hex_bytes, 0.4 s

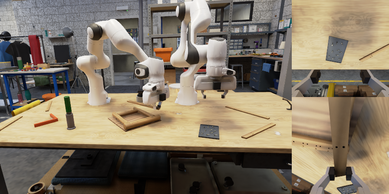R 55 340 1021, 1 100 -1, 69 0 73, 21. L 340 256 911, 0 100 0, 99 0 -10, 80. Camera 436, -1 26 96, 100 4 0

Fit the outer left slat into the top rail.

6AA6958D58057FF93FFFF800800800800800800000
